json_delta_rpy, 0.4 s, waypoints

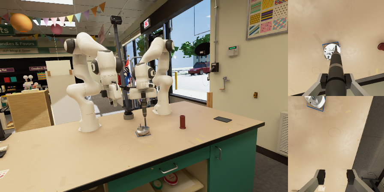R 521 -229 1050, 0 4 -100, 99 12 0, 42. L 351 25 981, 0 1 -100, 34 94 1, 32. Camera 1318 -375 1227, -91 38 -18, 40 91 -7

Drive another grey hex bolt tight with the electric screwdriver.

{"right": {"position": {"x": -0.1, "y": -0.1, "z": 0.0}, "rotation": {"roll": -0.4, "pitch": -0.1, "yaw": -0.1}}, "left": {"position": {"x": -0.6, "y": 0.6, "z": 7.2}, "rotation": {"roll": -0.2, "pitch": 0.0, "yaw": -0.1}, "grip": 0.27}}
